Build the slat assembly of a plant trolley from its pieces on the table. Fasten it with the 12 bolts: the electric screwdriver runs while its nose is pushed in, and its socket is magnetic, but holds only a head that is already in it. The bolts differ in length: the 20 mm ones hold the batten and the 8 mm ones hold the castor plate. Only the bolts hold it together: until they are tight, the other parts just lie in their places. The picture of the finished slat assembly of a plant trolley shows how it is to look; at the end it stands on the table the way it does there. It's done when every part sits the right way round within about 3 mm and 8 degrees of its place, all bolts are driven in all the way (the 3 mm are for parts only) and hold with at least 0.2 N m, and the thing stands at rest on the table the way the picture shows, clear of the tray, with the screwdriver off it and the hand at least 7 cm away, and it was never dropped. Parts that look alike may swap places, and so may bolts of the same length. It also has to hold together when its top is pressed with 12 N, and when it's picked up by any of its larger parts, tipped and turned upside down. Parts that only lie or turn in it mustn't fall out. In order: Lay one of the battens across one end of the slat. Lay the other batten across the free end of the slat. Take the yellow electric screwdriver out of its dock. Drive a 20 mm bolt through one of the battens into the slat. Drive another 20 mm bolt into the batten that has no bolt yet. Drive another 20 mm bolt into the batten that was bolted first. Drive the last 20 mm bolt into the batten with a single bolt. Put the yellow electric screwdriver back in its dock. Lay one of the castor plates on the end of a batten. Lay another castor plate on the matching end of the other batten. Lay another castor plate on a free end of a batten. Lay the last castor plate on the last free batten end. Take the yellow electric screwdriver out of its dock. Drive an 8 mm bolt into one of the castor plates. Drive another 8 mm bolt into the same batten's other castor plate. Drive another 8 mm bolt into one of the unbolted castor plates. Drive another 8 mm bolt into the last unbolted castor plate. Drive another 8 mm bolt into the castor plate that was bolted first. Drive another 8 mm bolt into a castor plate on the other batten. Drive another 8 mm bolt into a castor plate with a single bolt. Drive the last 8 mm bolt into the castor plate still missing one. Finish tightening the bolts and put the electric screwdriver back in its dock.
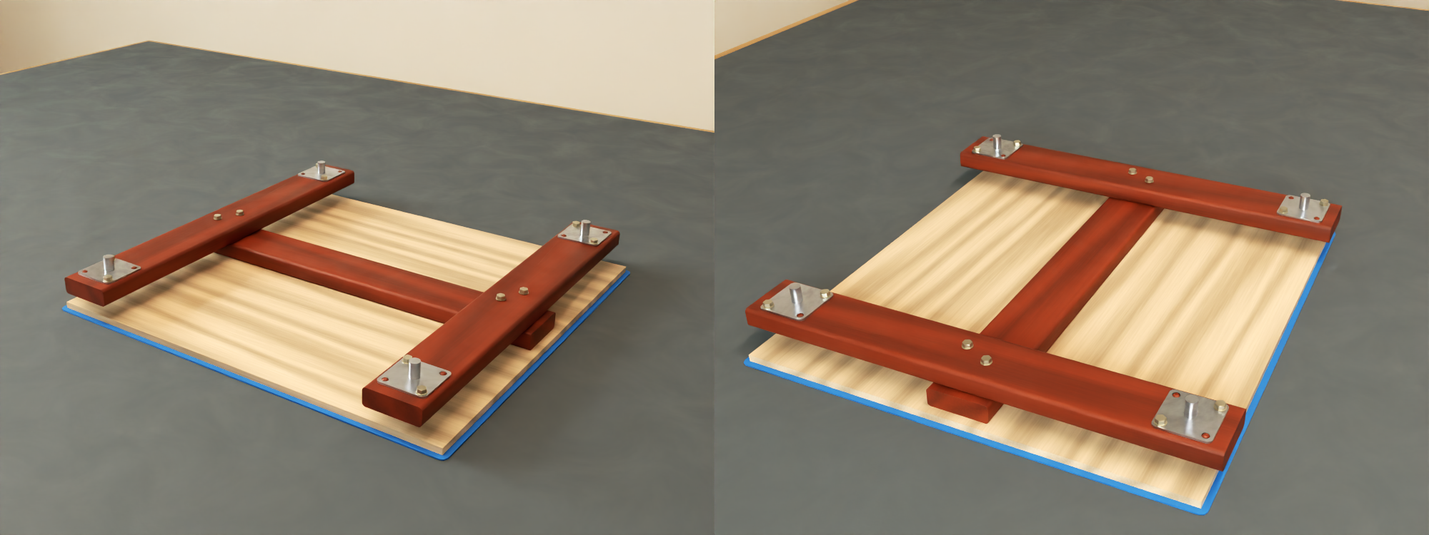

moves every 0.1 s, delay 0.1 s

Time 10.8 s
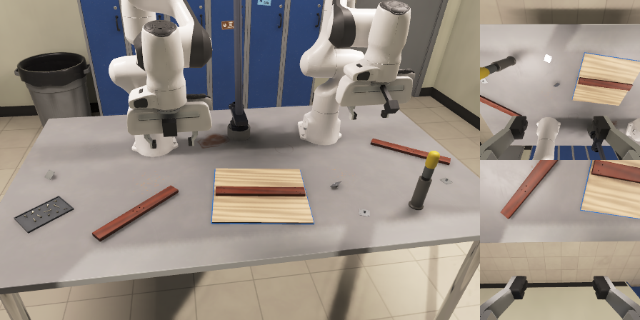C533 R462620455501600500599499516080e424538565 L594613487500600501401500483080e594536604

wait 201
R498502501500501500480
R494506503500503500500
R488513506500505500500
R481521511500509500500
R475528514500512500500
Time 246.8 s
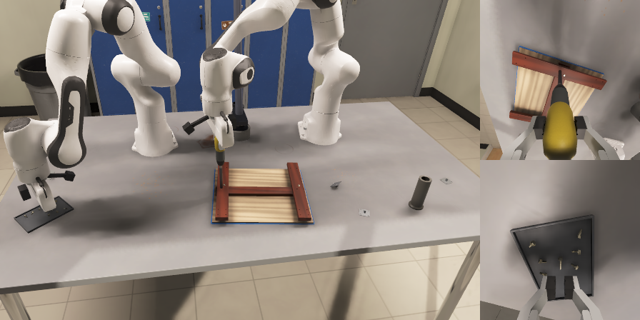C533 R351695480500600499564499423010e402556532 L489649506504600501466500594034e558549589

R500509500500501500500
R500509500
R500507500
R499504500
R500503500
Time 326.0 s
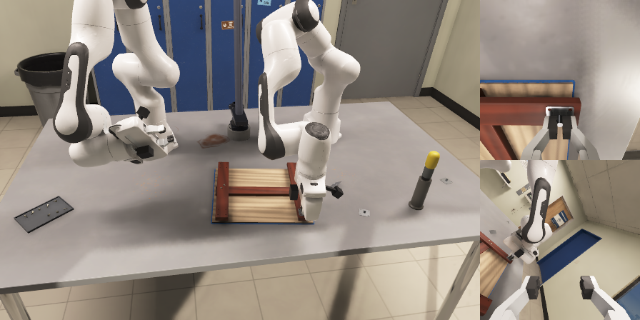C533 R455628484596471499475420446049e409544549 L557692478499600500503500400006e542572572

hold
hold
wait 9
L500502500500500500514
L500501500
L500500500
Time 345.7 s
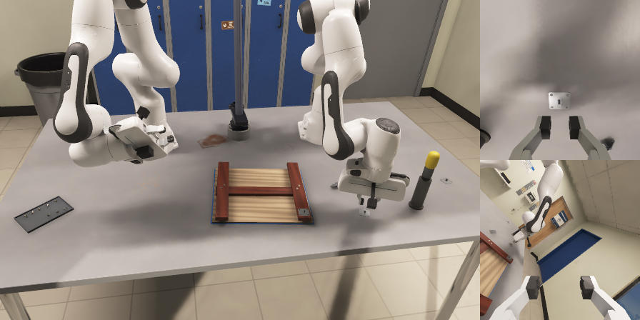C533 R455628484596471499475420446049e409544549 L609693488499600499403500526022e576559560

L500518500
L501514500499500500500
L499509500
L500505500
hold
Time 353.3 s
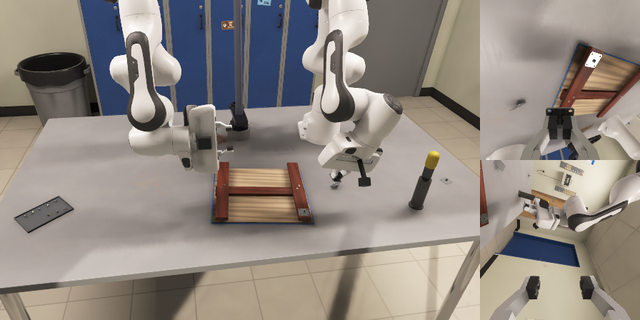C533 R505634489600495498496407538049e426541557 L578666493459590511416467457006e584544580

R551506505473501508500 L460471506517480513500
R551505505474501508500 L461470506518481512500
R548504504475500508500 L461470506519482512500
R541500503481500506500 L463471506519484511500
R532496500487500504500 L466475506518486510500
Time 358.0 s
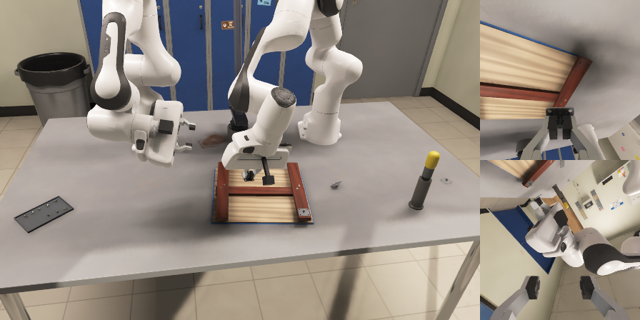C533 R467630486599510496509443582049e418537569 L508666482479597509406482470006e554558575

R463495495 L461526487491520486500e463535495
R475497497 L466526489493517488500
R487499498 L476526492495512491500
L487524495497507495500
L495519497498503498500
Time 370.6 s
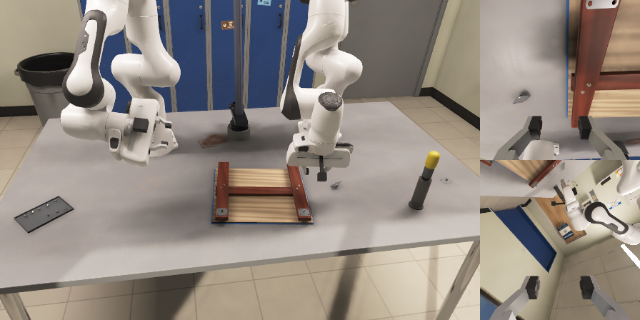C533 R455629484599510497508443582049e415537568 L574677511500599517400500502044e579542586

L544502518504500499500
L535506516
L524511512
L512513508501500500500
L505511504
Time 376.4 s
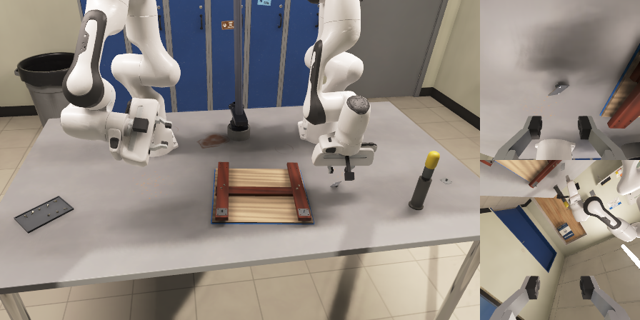C533 R455629484599510497508443582049e415537568 L592683521500598519400502493044e582542584

L500506503492470497500
L500506504492469498500
L500506504492469498500e490502499
L500507502493472499500
L500509502495479500500
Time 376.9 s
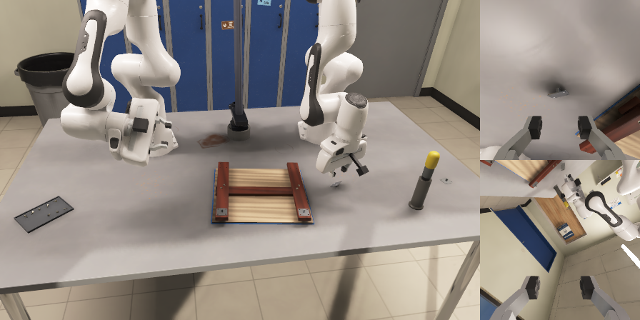C533 R455629484599510497508443582049e415537568 L592686523499600505419502441044e580543584

L501510501497486500500
L500508501499493500500
L500506500
hold
hold
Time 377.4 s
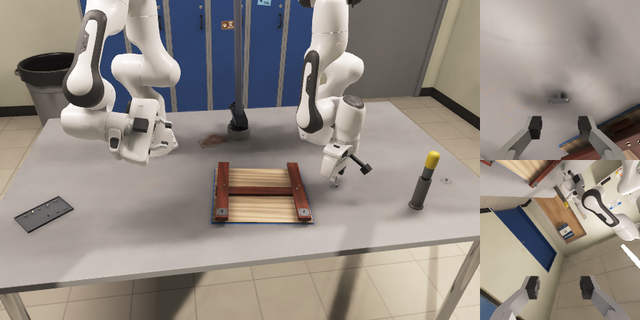C533 R455629484599510497508443582049e415537568 L592691523498600499435498424044e575546580

hold
hold
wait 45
L500504501500500498500
L500508501500499497500
L500514500500499497500
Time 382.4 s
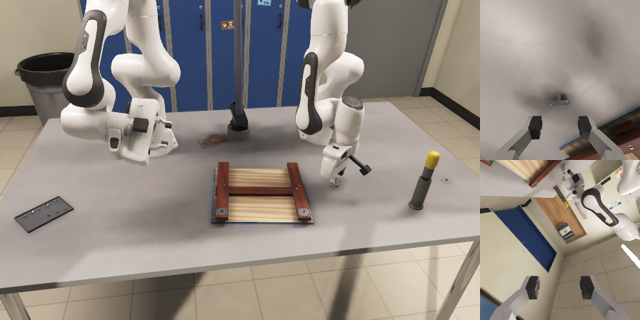C533 R455629484599510497508443582049e415537568 L592692524501600500435500424044e573547578

L500517499500499498500
L500516500
L500511500500500499500
L500506500
L500503501
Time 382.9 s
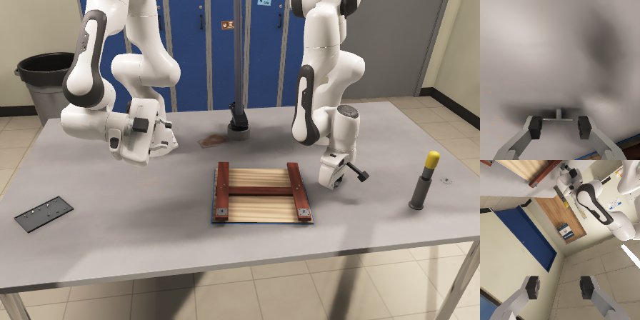C533 R455629484599510497508443582049e415537568 L592699523503600500436502423044e570552571

hold
hold
hold
L500500500500500500460
L500500500500500500460
L500500500500500500462
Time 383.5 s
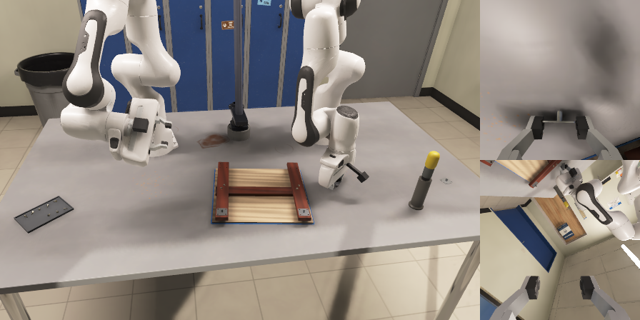C533 R455629484599510497508443582049e415537568 L593699524503600500436502423033e570552571

hold
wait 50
L500497500
L500493500
L500485499
L499478500500501501500
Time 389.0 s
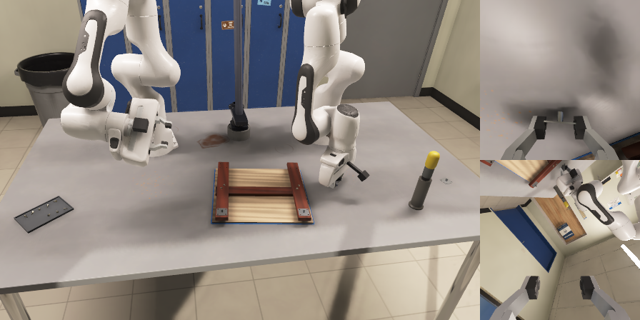C533 R455629484599510497508443582049e415537568 L593696523503600500436502423033e571550575

L495474498499505505500
L491474496498510510500
L486475492496515516500
R500500500500500500471 L481477489494519521500
R504500500498499501500 L477477487491522524500
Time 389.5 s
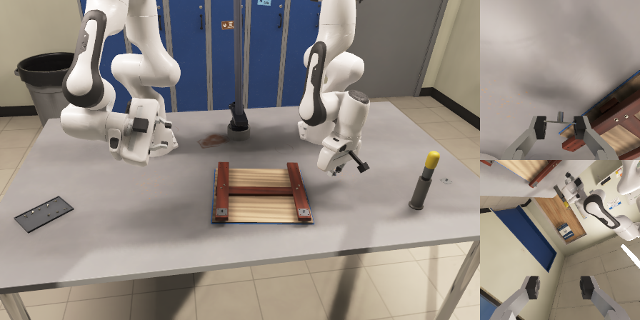C533 R455629484599510497508443582047e415537568 L587683520481598495423482439033e586541586

R511501501494498502500 L476477487489523525500
R524501502487494505500 L476476486486523526500
R536502502481490508500 L475476486484522526500
R545501503476487509500 L475476486482521525500
R549501504474485509500 L476475486480519525500
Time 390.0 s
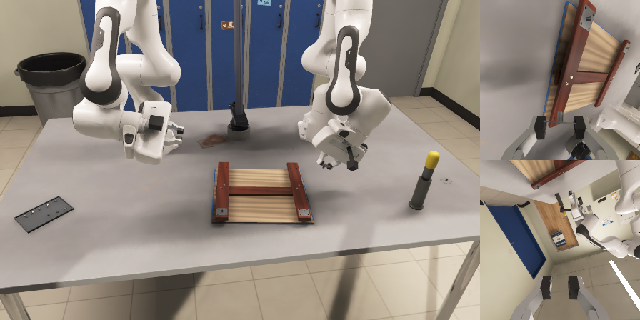C533 R469630485598520506501468595020e419537569 L574670513437577488425436485033e593539590

R550501504473484509500 L477475487477517525500
R551502503474483508500 L478476486476515525500
R551501503474481507500 L478476486475513524500
R551501504475480506500 L478475486473511524500e489510476
R551501504475479505500 L478475487472508525500
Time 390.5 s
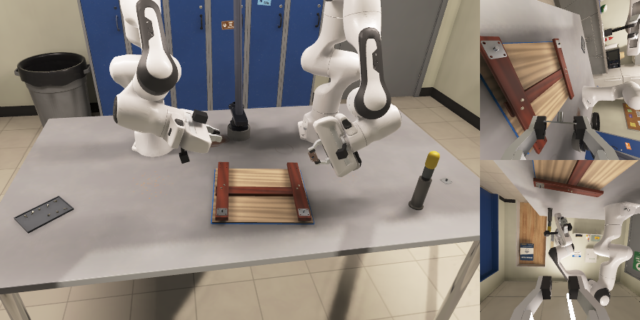C533 R496630487589540523469514594020e424538568 L562657506408536484461416538033e591542583

R551502503476478504500 L478477487472506525500
R551502503477477503500 L478477486472503524500
R550502502478477503500 L478478487474501522500
R550502502479477502500 L479481489479500518500
R548502503481477500500 L480487492486499513500
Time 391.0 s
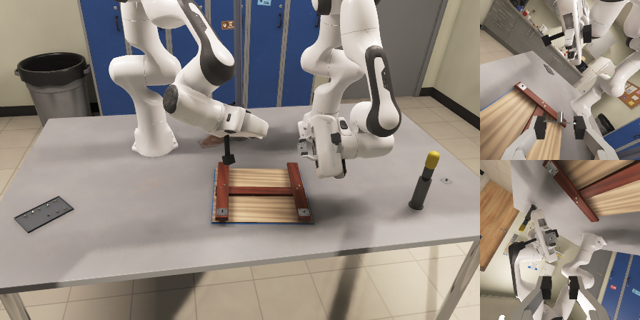C533 R520631489574556536436543564020e429540560 L551646500402494483492433574033e587548572

R541505504486481500500 L484493495492499508500
R532508506491487500500 L488497497
R521509505495493500500 L493500499
R511507504 L497500500
R503504501
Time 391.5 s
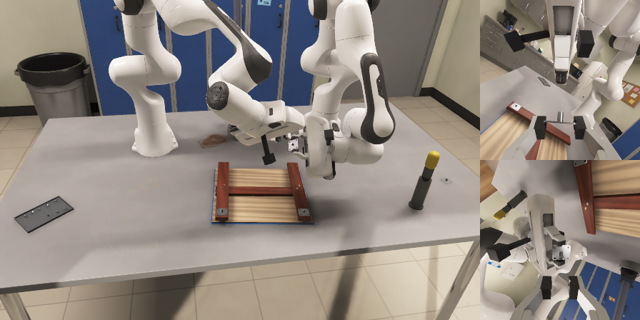C533 R538634492563564544422553535020e437545549 L545643498403483484497441581033e584550568

R500502501
hold
R500500500
hold
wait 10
R502502502
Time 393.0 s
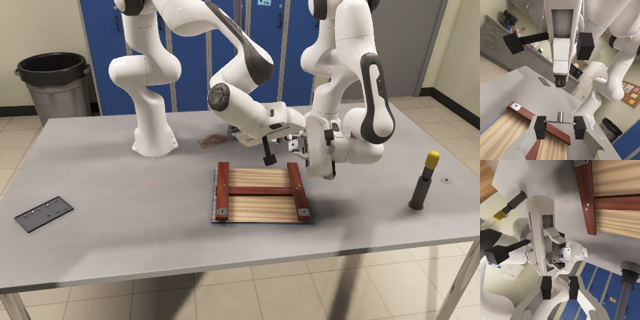C533 R538635492564564543423553536020e437545549 L545643498403483484497441581033e584550568

R505505504499501500500
R508509508499502500500e501501497
R512512510
R513514510500502500500
R512513510
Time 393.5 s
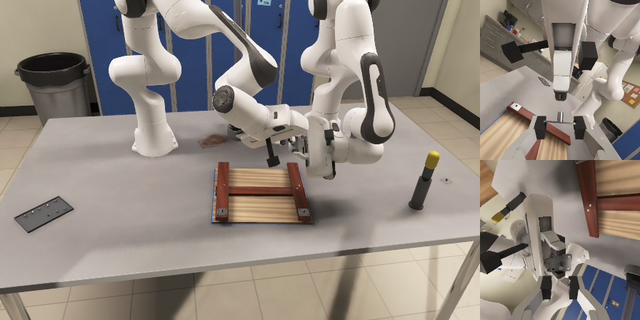C533 R543640496565564541424553537020e438547548 L545643498403483484497441581033e584550568

R508509507
R505505503
R502502501
hold
hold
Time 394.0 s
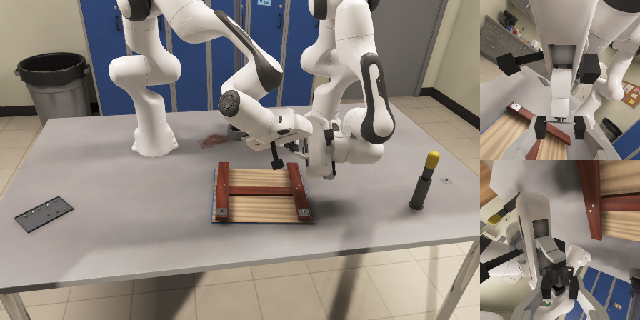C533 R545642498565564541424553538020e439547547 L545643498403483484497441581033e584550568

R500500500500500500480
hold
hold
hold
hold
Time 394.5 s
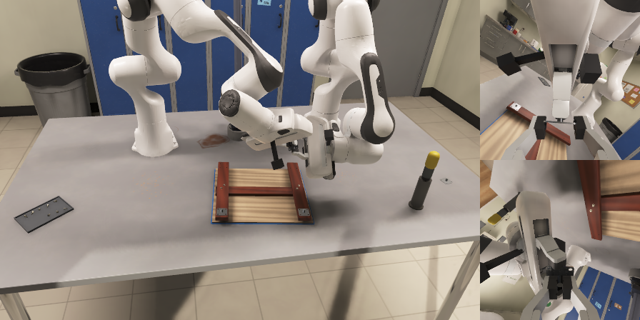C533 R545642498565564541424553538006e439547547 L545643498403483484497441581033e584550568

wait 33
L500500499500500500516
hold
hold
hold
L500500501
hold
L501500500
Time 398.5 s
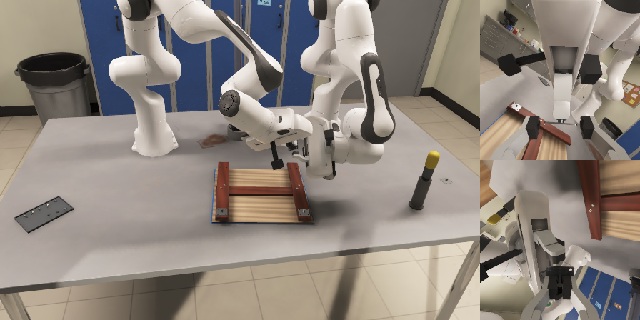C533 R545643498565564541424553538006e439547547 L545643498403483484497441581049e584550568

L505501500
L510501501500500500495
R497497498 L518502503
R494495496 L525501505502500499500
R491492495499500501500 L532496506506501497500
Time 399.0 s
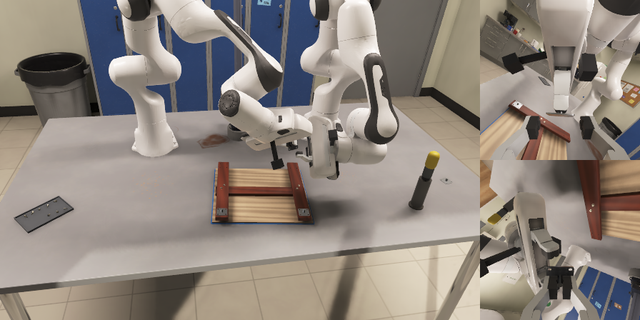C533 R545642498565564541424553538006e439547547 L549643499403483484497441581044e586551567

R490493499498499502500 L535488506510502495500
R494499507495498505500 L538479507514502493500
R500509516493497508500 L539473509518502491500
R507519528490496511500 L541469509520501490500
R510525534487496513500 L542468508520501490500
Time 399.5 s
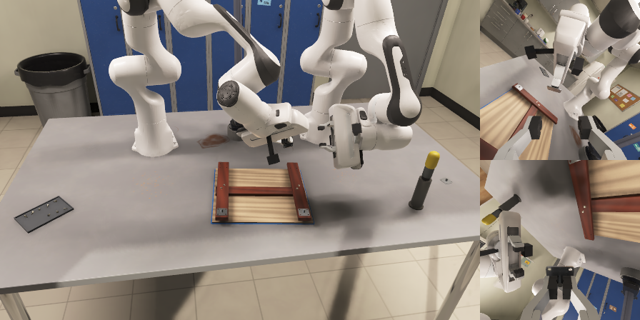C533 R542641500559571538420550533006e438545552 L568636503401496484492426566044e595543579

R512529537487496514500 L543469509520500489500
R512529536487496514500 L543471509521499489500
R512529536487495514500 L545476509521498489500
R512529536487494514500 L547484509522497488500
R512529536488494514500 L550492510523496487500
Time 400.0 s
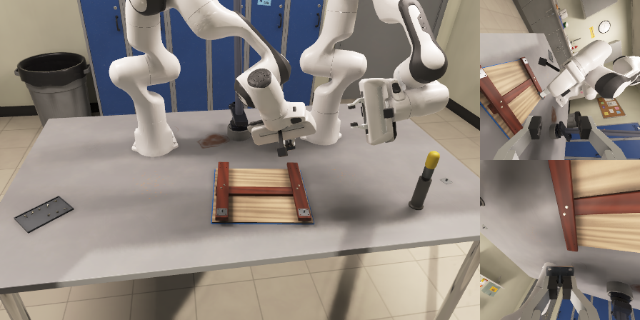C533 R547656518537590524407534516006e445545556 L590621508403520485476409533044e607537604

R512529536488495514500 L552498510523495487500e507500511
R512528536488495514500 L552501511523493487500
R511528534489494514500 L552501512523492487500
R509527529491495512500 L552501512523490486500
R507526522494496509500 L553501511522489486500
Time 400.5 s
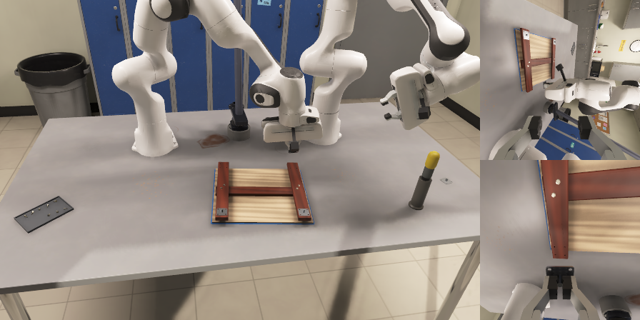C533 R553672538507600505400507500006e461552560 L620620515414549489453413484044e610537611

R504523514496498505500 L553501511521488486500
R502520506498499502500 L553501511521487486500
R501514502 L552501511520486486500
R500509501 L552502511519485485500
L550505511517485485500
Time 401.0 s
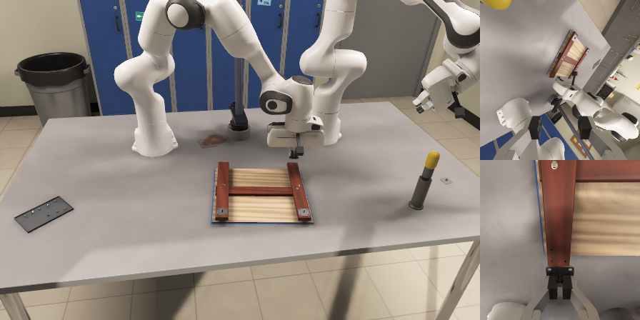C533 R555682543501600500400501497006e467557559 L648621522431572494444441442044e610537607

R500501500 L547511510515485486500
L542522508513486488500
L537531507511488489500
L532540506509489490500
L530544506507489490500
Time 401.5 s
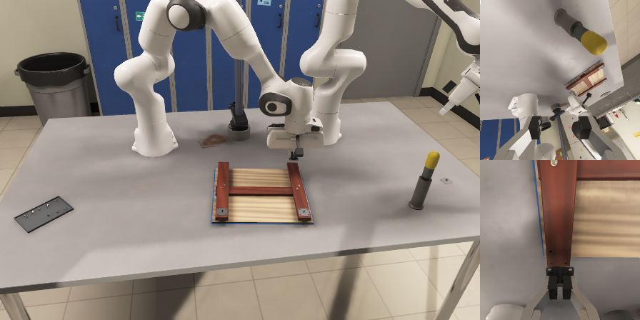C533 R555683544501600500400501497006e467557559 L670631527449586498452470417044e611539596

L530546505507489491500
L530546505507489491500
L529546505506488490500e502516461
L529545506506488490500
L529545506506488490500
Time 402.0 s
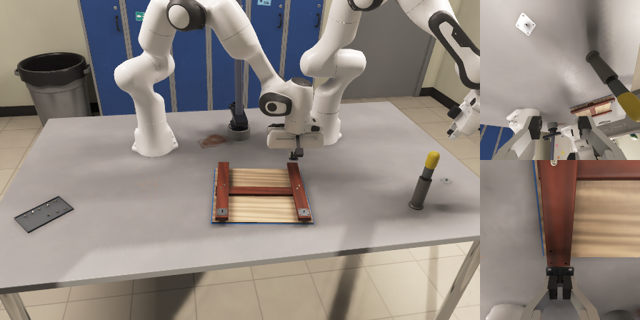C533 R555683544501600500400501497006e467557559 L684652530462592500466486407044e613545581

L528545506505489490500
L525543506504490491500
L521539505503491492500
L513533503502494494500
L505526502501497496500
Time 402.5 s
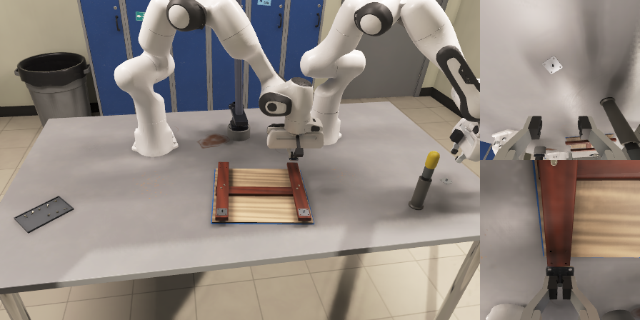C533 R555683543501600500400501497006e467557559 L697674533475597503483499401044e617556564

L501517501
L499510500
hold
hold
L500500500
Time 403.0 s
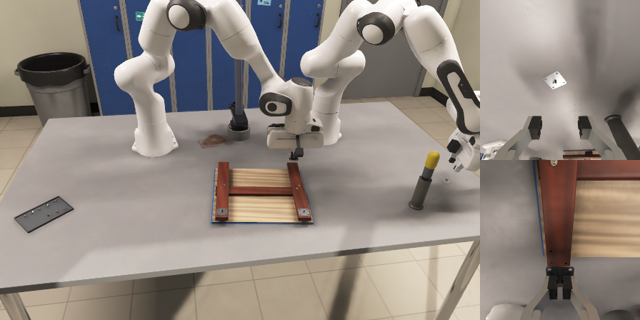C533 R555683543501600500400501497006e467557559 L698683534479598504486501401044e619560560

hold
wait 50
L500500500500499500478
R500504499 L500501500500496499500
R501509499499501500500 L501503501501492497500
R501514499499501499500 L501505502501486493500
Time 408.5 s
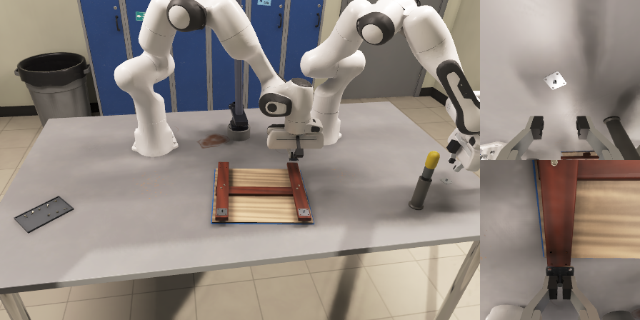C533 R555685543501600500400501498006e468558559 L699683534480598503492501400026e618561560

R501515500499501499500 L501507503502480491500
R501513500499501499500 L501509504501476490500
R501510500 L501511504501475489500e487506489
R500506499 L501511504500479491500
R499504500 L500511502500485493500
